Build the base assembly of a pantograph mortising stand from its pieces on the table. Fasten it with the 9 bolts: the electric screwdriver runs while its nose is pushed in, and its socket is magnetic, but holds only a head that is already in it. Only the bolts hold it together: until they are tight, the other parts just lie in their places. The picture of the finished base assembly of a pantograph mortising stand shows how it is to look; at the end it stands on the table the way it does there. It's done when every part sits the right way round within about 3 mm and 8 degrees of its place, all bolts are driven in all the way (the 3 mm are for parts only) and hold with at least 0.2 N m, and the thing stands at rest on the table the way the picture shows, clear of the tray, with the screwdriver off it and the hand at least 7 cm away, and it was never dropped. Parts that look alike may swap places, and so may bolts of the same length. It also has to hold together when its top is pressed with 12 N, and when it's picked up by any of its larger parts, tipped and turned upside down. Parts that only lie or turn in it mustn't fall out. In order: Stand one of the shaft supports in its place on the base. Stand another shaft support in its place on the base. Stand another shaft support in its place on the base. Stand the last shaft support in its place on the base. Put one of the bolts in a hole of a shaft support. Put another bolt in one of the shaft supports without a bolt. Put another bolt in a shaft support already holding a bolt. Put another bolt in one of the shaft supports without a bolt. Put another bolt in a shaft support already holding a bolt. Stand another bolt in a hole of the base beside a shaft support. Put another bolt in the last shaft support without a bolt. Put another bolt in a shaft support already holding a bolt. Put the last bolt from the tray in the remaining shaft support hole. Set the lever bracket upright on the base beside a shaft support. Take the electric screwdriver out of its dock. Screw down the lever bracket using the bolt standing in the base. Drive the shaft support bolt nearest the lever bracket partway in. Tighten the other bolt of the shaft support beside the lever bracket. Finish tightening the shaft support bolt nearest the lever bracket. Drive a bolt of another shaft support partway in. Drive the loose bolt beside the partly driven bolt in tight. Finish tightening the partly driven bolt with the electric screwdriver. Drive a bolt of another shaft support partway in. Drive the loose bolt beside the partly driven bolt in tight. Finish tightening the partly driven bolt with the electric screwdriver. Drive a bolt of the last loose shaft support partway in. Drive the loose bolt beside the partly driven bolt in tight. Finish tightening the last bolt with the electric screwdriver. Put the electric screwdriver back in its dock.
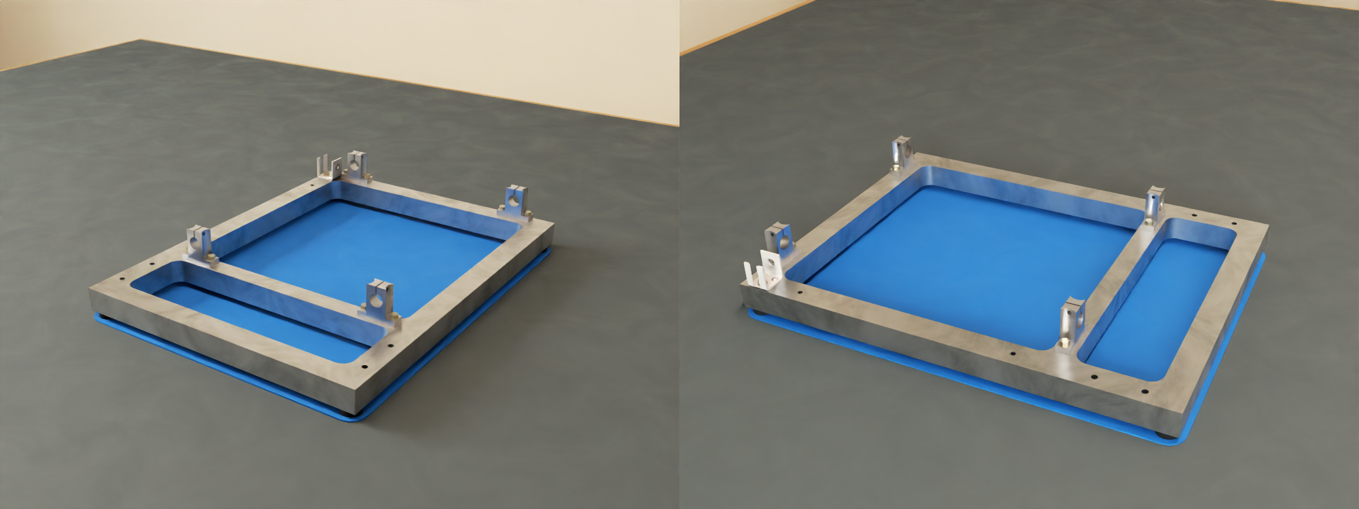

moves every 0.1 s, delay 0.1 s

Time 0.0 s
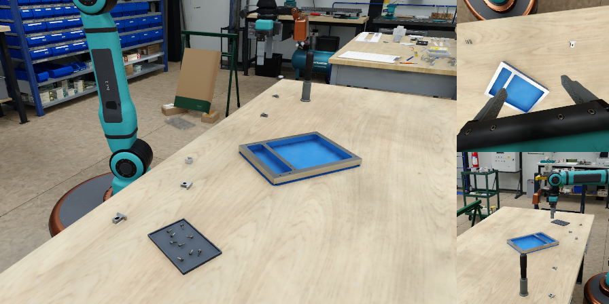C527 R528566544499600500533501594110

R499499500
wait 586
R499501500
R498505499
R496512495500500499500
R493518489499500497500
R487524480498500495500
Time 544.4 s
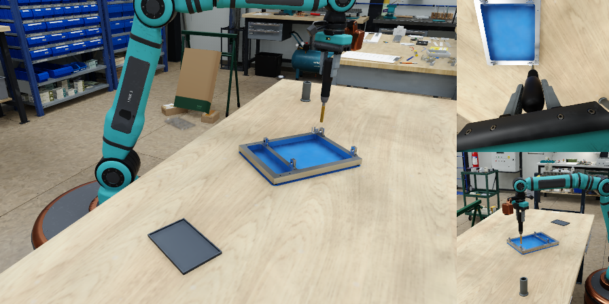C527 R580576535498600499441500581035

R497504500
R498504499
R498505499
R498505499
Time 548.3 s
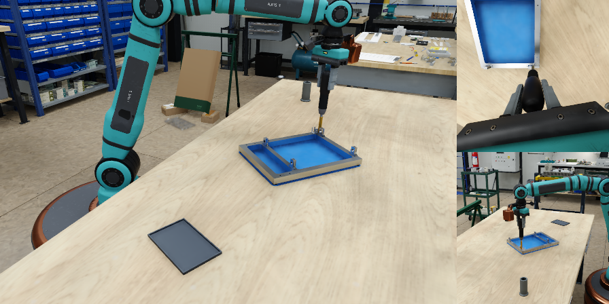C527 R579586534499600499442500581035

hold
R499504499
R499503500
hold
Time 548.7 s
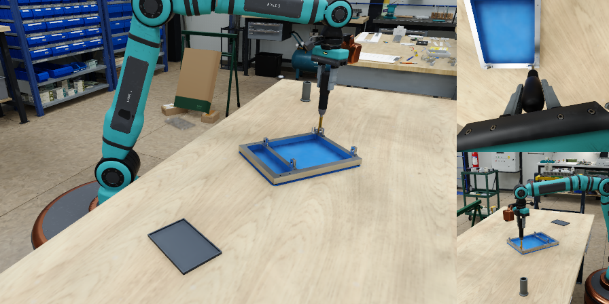C527 R579586534499600499442500581035

hold
R499503499
hold
hold
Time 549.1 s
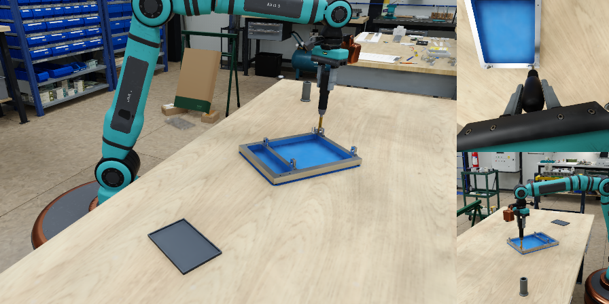C527 R579587534499600499441500581035

hold
R499504500
hold
hold
hold
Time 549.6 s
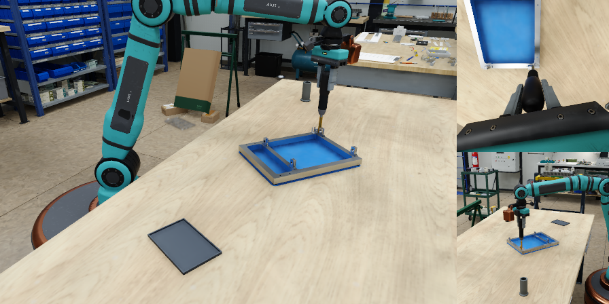C527 R579587534499600499442500581035

hold
hold
hold
hold
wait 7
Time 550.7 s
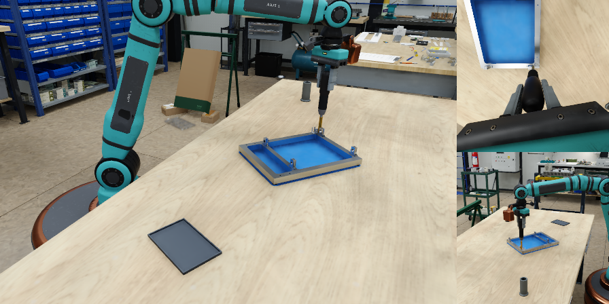C527 R579587534499600499442500581035

hold
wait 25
R499503499
R499499500
R498493500
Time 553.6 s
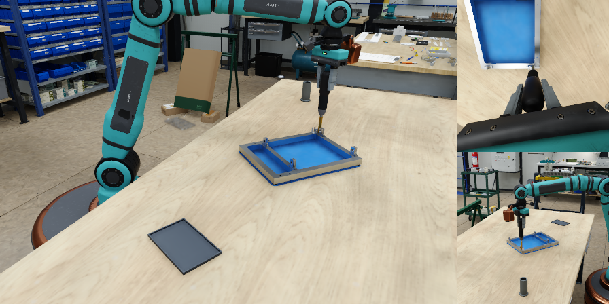C527 R579587534499600499442500581035

R498482500
R498471500
R499455499
R500443497
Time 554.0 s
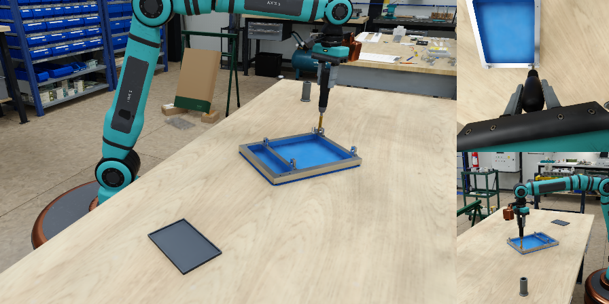C527 R579581535499600499442500581035

R502435494
R503430490
R506429484
R508431478
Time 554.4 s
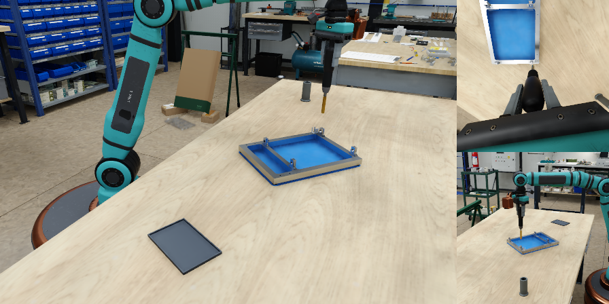C527 R579564533499600499442500581035

R511437469
R515446461
R519462451
R524480444
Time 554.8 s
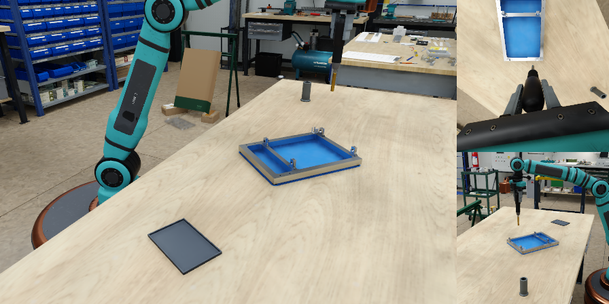C527 R584541523499600499442500581035

R524505443
R522526447
R516544457
R512554467
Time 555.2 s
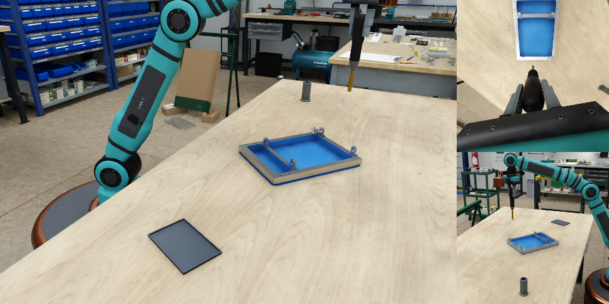C527 R591542507499600499442500581035

R508558478
R505558486
R502552492
R500544496
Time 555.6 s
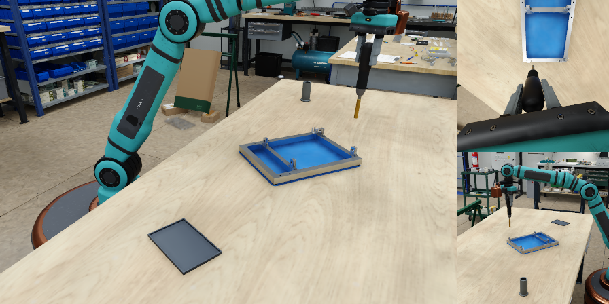C527 R595560498499600499442500581035

R499532498
R499521499
R499511499
hold
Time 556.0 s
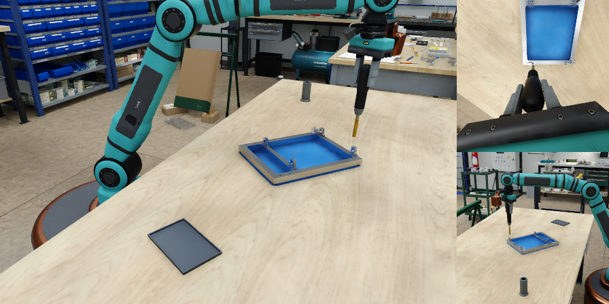C527 R595574497499600499442500581035

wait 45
R498498500
R497500500
R496502500
R496504500
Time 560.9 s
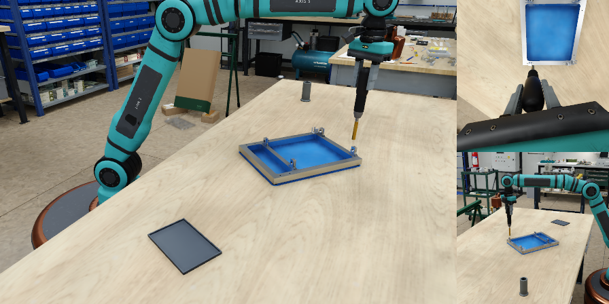C527 R595575497499600499442500581035

R497506499
R498506499
R498506499
R498505499
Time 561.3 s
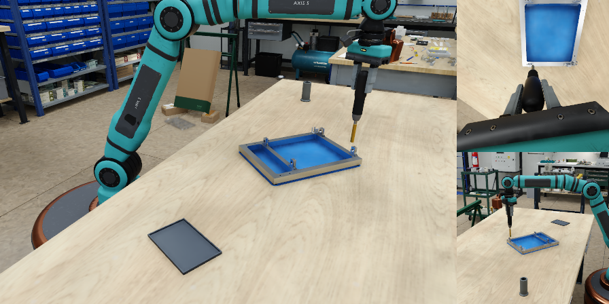C527 R594578497499600499442500581035

R498505500
R499505499
R500506499
R500505498
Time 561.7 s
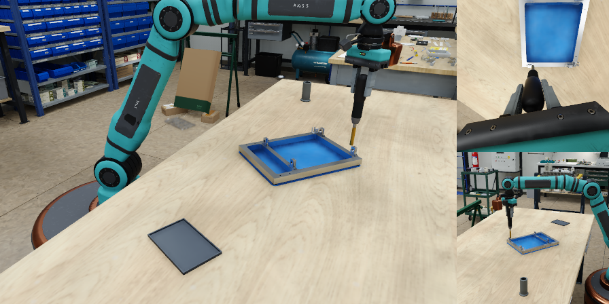C527 R594580496499600499442500581035

R500505498
R499504499
R499503499
R499502499
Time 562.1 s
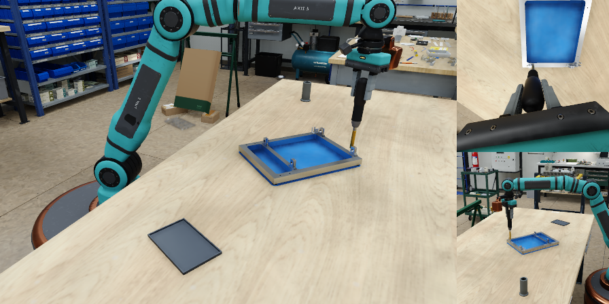C527 R595583496499600499442500581035

hold
hold
hold
hold
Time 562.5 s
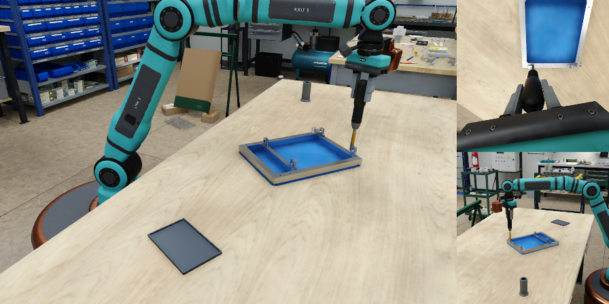C527 R595584496499600499442500581035

hold
hold
hold
R499498500
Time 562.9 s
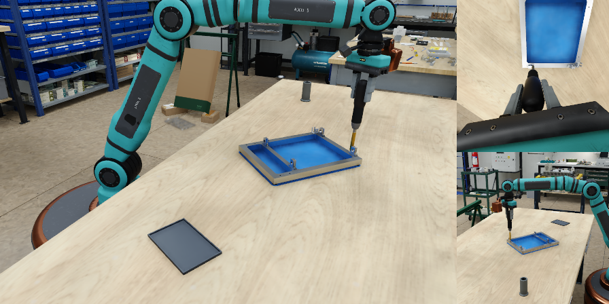C527 R595584496499600499442500581035

R499499501
R499500502
R499500502
R499500501
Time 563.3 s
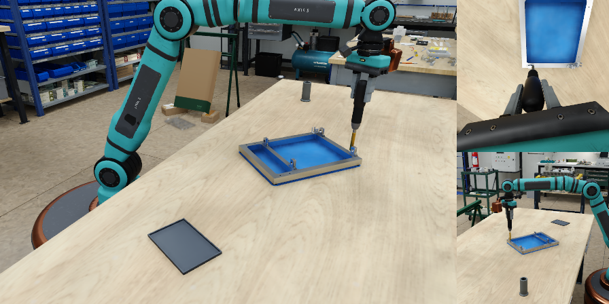C527 R595584496499600499442500581035

R499500501
hold
R499501500
R499502500
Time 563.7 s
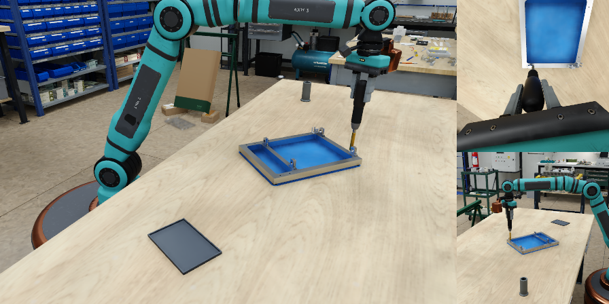C527 R595584496499600498442501581035

R499504500
R499504500
R500504500
R500504501
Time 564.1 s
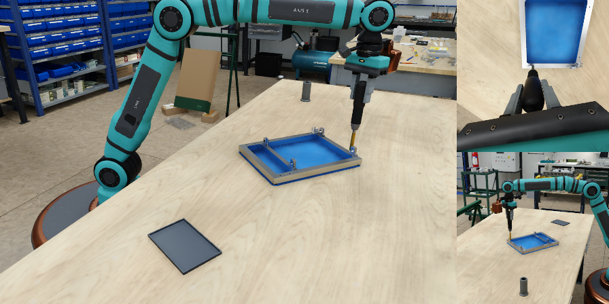C527 R594585496499600498442501581035

hold
R499503501
hold
R499503500
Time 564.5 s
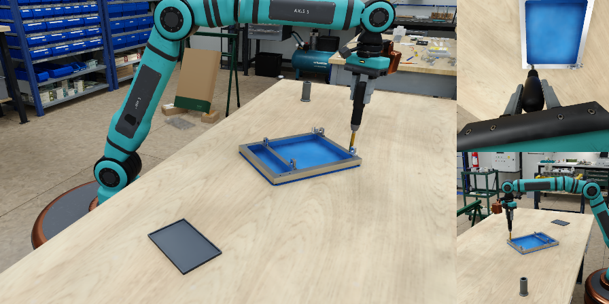C527 R594585496498600497442501581035

R500503500
R501503500
hold
hold
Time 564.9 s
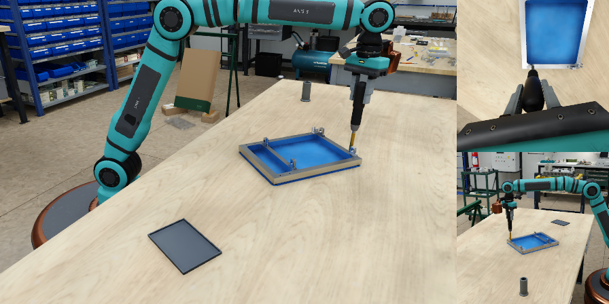C527 R594585496498600498442501581035

R500503501
hold
R499503502
hold
